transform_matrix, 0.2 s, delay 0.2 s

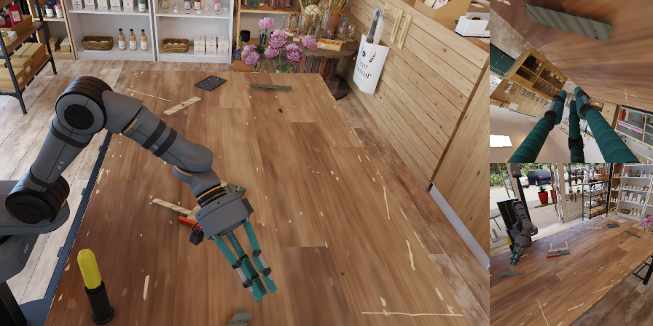R 707 -237 158, 47 -70 -55, -3 61 -80, 22. Base. Camera 589 -669 802, 11 79 -60, 99 -9 6
matrix: -0.885 -0.031 0.465 0.707 -0.387 0.605 -0.695 -0.237 -0.260 -0.795 -0.547 0.158; gripper: 0.022
base: 0.000 0.000 0.000

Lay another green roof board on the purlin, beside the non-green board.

matrix: -0.728 -0.441 0.525 0.645 -0.684 0.526 -0.506 -0.261 -0.053 -0.727 -0.684 0.112
